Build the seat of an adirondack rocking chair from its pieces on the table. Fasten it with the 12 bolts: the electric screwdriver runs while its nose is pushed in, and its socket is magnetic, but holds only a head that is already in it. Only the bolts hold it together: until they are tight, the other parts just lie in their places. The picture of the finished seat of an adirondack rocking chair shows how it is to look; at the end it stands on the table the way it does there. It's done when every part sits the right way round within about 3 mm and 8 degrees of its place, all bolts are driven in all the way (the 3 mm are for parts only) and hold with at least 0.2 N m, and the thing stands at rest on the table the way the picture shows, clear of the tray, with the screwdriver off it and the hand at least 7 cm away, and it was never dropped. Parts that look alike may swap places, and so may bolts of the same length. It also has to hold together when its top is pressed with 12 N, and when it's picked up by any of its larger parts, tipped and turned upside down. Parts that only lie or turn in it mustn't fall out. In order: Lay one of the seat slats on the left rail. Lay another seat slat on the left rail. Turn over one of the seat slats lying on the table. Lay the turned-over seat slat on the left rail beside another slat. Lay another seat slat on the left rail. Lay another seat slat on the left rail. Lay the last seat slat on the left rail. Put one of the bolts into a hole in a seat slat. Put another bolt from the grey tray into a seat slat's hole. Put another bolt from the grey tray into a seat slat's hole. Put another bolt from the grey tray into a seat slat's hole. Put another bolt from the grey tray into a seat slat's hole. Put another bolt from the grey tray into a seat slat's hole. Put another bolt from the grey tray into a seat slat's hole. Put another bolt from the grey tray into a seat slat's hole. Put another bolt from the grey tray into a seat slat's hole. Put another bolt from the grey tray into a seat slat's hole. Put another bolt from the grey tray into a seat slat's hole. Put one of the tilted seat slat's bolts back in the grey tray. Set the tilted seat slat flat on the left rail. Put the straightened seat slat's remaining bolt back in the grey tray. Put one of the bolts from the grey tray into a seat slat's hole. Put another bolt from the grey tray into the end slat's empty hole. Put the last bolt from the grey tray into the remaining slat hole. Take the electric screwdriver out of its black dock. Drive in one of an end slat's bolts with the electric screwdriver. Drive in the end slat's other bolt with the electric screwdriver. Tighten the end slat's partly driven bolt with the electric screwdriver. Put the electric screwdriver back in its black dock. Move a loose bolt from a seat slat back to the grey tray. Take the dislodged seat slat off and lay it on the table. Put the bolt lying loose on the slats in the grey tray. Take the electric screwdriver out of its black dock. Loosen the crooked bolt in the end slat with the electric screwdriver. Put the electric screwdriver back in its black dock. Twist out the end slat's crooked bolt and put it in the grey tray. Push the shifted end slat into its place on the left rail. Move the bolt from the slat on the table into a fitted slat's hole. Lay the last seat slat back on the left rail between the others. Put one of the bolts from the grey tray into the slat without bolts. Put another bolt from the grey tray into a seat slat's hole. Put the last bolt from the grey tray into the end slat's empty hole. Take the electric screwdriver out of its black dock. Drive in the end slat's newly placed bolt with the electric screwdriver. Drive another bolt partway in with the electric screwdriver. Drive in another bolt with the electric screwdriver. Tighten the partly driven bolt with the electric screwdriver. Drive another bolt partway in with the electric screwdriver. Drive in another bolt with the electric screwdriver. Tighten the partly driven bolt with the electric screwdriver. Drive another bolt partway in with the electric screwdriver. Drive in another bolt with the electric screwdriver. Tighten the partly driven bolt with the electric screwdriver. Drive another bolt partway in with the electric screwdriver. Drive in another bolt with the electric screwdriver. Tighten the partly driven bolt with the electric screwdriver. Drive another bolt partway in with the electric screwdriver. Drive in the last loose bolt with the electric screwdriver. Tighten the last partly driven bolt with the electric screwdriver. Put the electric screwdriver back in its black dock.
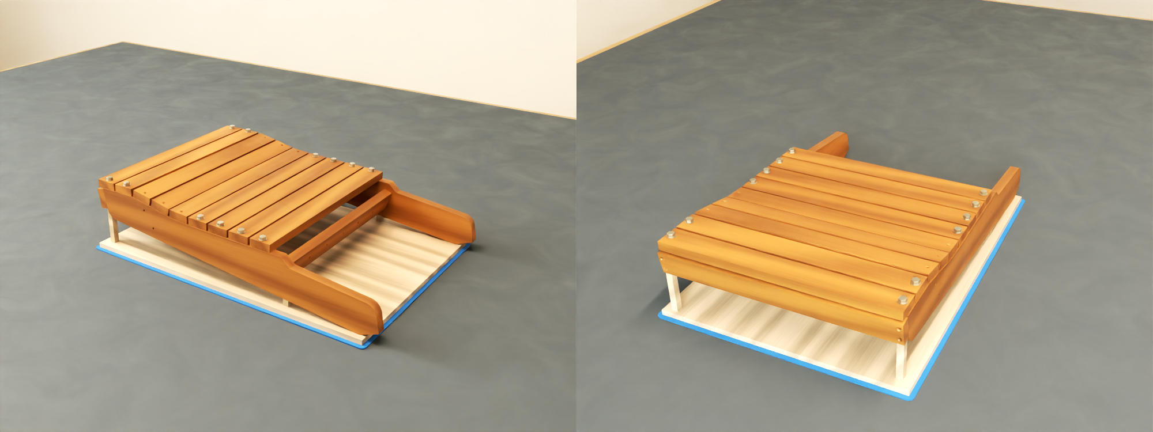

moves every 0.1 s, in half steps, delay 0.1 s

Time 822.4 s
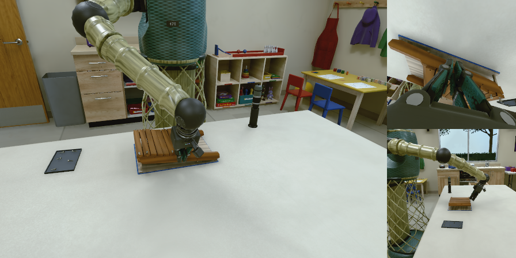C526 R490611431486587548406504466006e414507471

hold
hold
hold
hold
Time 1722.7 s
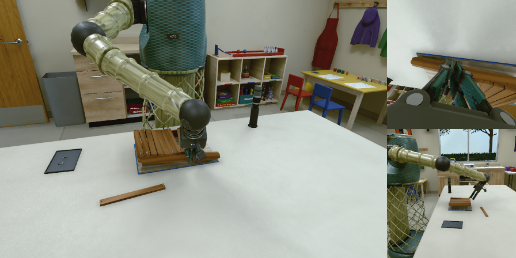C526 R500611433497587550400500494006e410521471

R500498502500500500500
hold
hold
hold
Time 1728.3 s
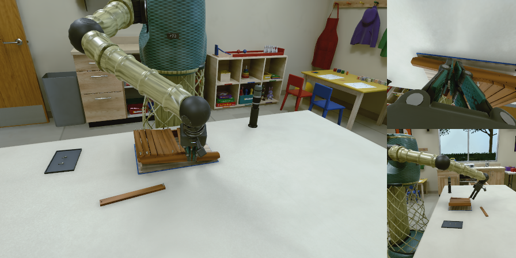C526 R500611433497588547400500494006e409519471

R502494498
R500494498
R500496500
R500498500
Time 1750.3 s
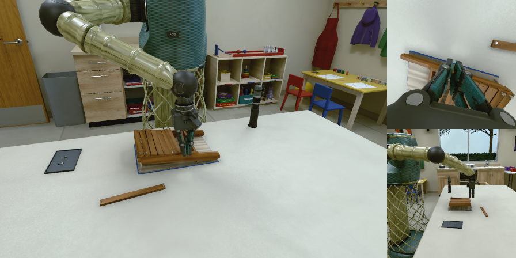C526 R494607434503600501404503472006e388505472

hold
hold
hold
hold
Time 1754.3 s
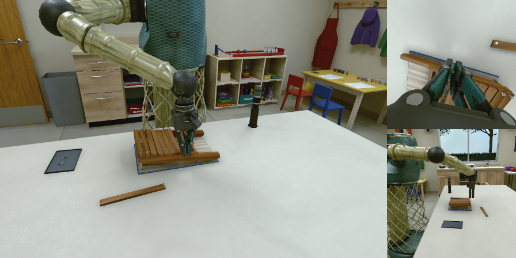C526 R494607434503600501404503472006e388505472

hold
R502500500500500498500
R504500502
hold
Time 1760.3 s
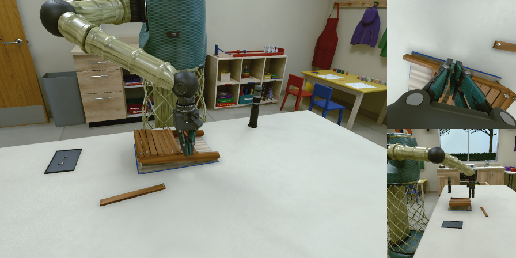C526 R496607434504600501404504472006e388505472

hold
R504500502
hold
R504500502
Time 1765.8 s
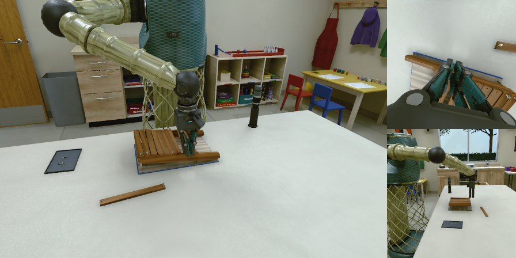C526 R497607435504600501404504472006e390505472

hold
hold
hold
hold
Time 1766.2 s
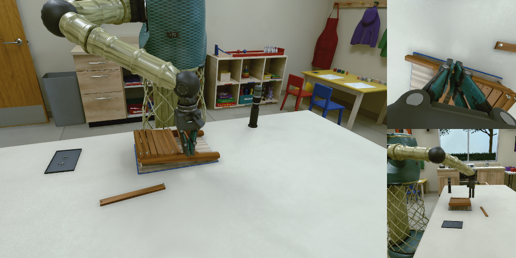C526 R497607434504600501404504472006e390505472

hold
hold
hold
hold
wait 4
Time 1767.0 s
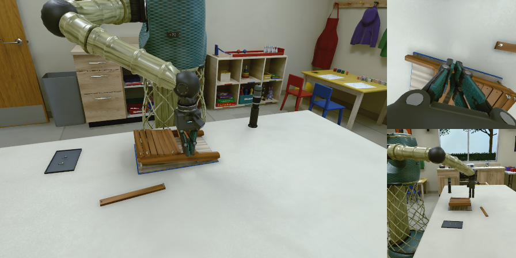C526 R497607434504600501404504472006e390506472

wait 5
R500498500
hold
R498500500
R498500500
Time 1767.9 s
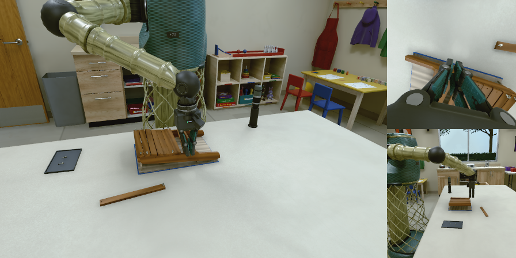C526 R497607435504600501404504472006e389505472

hold
hold
hold
hold
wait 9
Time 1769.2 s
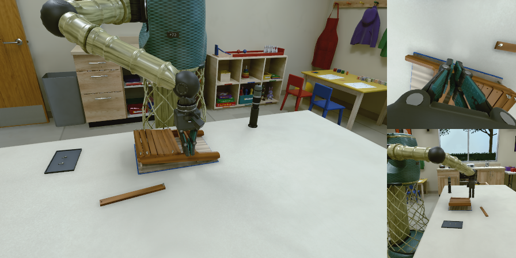C526 R497607435504600501404504472006e389506472

hold
hold
hold
hold
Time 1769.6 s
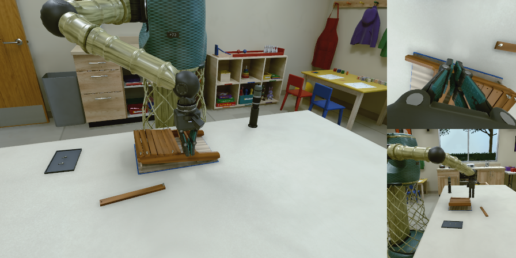C526 R497607435504600501404504472006e389506472

hold
hold
hold
hold
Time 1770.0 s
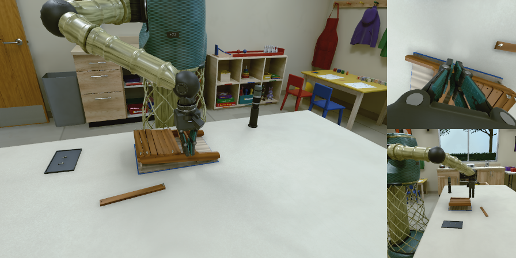C526 R497607435504600501404504472006e389506472

hold
hold
hold
hold
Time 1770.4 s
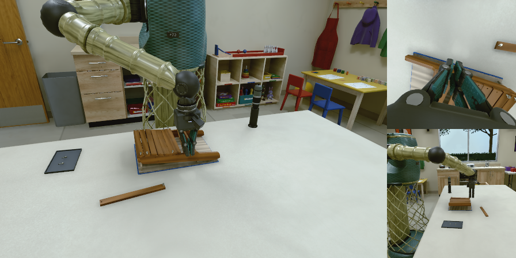C526 R497607435504600501404504472006e389506472

hold
hold
hold
hold
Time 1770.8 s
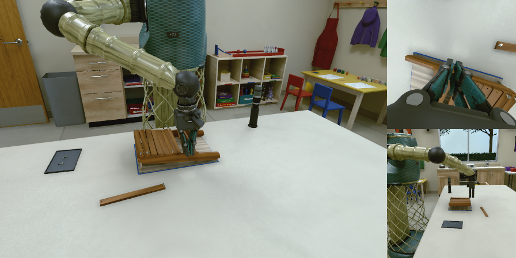C526 R497607435504600501404504472006e389506472

hold
hold
hold
hold
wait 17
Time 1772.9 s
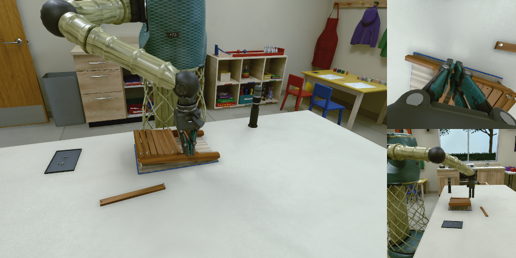C526 R497607435504600501404504472006e389506472

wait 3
R498498500500500498500
R496498500502500494500
R496500498503500490500
R496500498503500490500
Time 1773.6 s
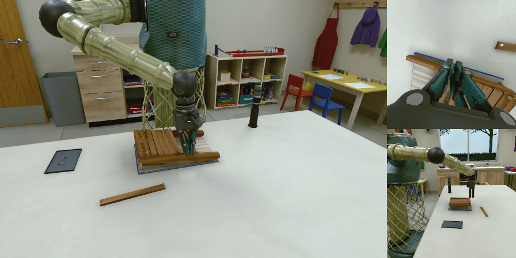C526 R496607434508600502404508472006e387506472

R496498498503498488500
R496498498503498488500
R496498500503500488500
R496500500503500488500
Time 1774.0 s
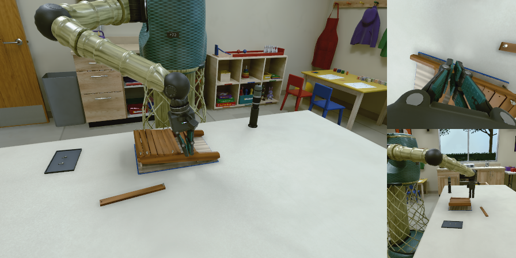C526 R496607434517598505406517472006e382509474

R498500500503500486500
R498500498503500488500
R498500500503500490500
R498500500503500490500
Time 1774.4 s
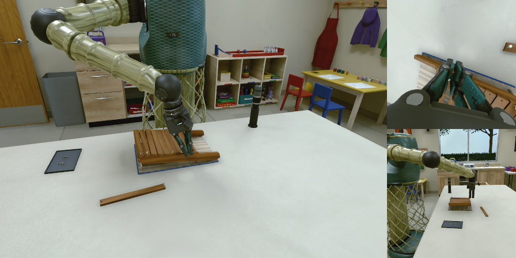C526 R495607434526596507408527473006e377512476

R498500500503500490500
R498500500503498492500
R498498500502500494500
R500498500500500498500
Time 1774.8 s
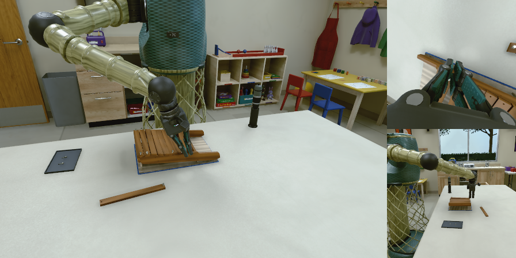C526 R495607434533594510410534473006e373515478

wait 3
R500500500
hold
hold
R500498500
hold
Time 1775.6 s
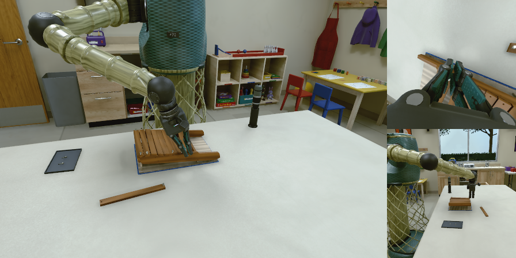C526 R495607434533594510410535473006e372515478

R500496500
R500496502
R500494502
R502494500
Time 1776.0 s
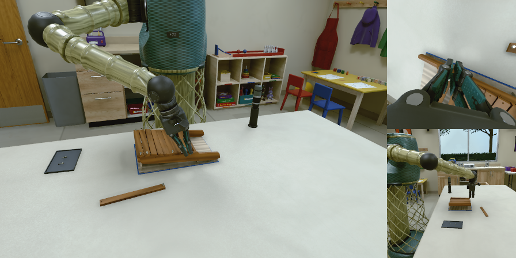C526 R495606434533594509410534473006e372515478

R502494500
hold
R500496500
R500494500
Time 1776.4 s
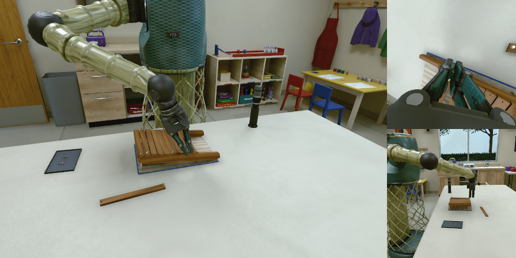C526 R495605434533594510410534473006e372515478

R500494500
R500496502
hold
hold
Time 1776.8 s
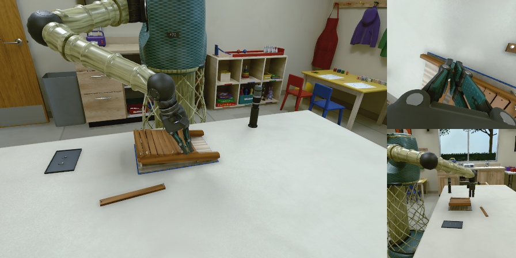C526 R495604434533594510410534473006e372514478

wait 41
R500486500
R500468500
R482454499500504504500
R458452503503510510500
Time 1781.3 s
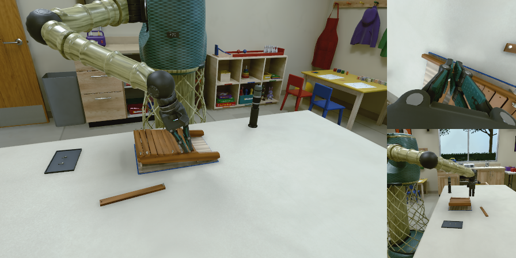C526 R495601434533594509410534473006e371512478

R432466504503520520500
R412490505504532530500e469458510
R402504506500540536500
R400510506498544538500
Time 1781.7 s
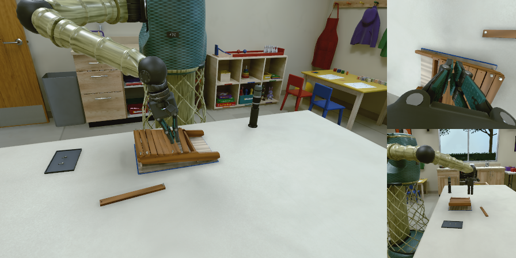C526 R481594435522597507403522488006e365503480

R402512506496544538500
R402514506492544537500e484470507
R402512508490544537500
R400512510488544537500
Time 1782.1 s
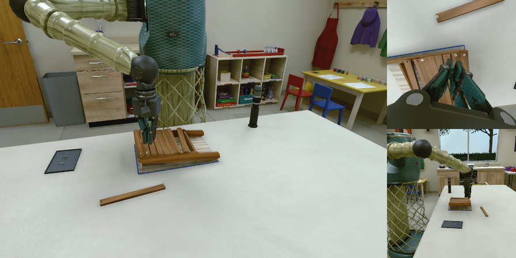C526 R460597436497600500402497520006e360495482

R402510508484544535500e488480507
R400514508480544535500
R400514508478542533500
R402512506476542534500e488494505
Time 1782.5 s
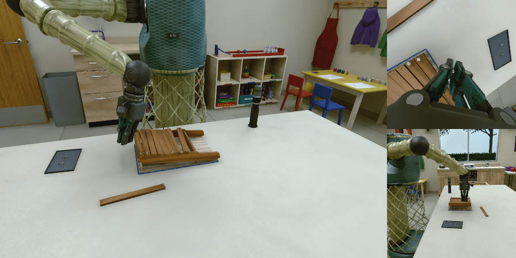C526 R438600438471596494417478551006e356491484

R404512506474540532500
R402512506470538532500
R402514508468536532500
R402510506464536532500e488510507
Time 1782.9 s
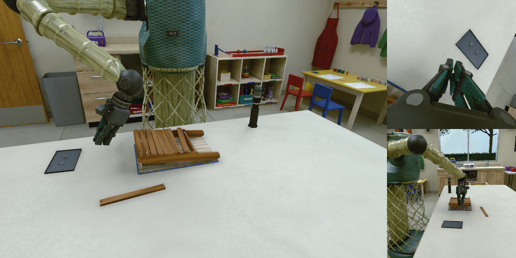C526 R417602439448585489442475577006e353489485

R404510508462534530500
R402512508462532528500
R410518506465526524500e484520507
R420536507473518520500
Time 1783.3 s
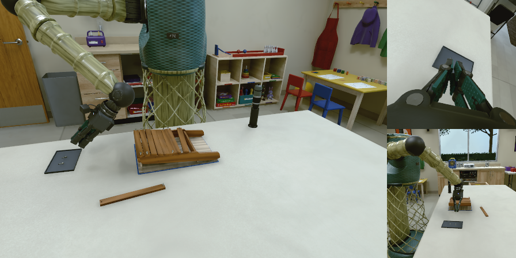C526 R396604441428568484468489594006e350491487

R444546505483510513500
R474548504
R494530500
hold
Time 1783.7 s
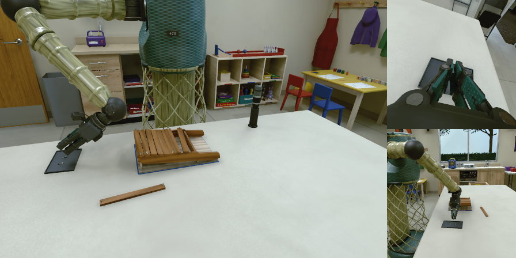C526 R384612441421559482477499597006e349498488

R500500502
hold
hold
hold
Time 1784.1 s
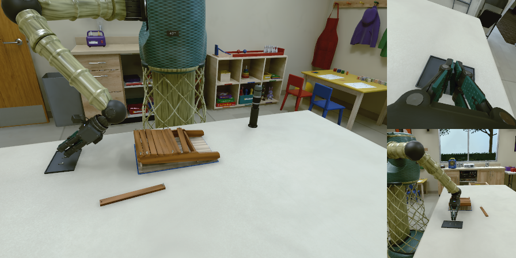C526 R384614442421559482477499597006e349498488

hold
hold
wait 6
R502500500
R502504500498502500500
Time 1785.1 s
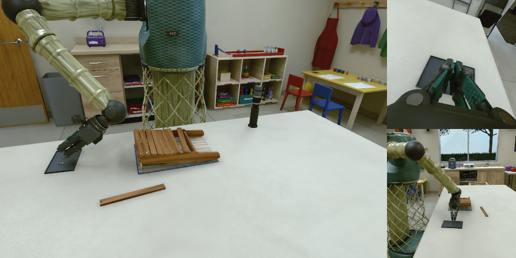C526 R384614442421559482477499597006e349498488

R500510498
R500512498
R502510500
R502508502
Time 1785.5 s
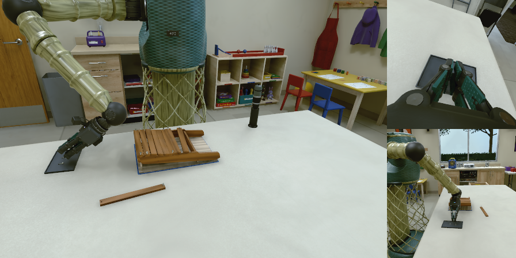C526 R384616441421558482478500598006e350500487

R500508502
R500506500
R502504500
R502502500
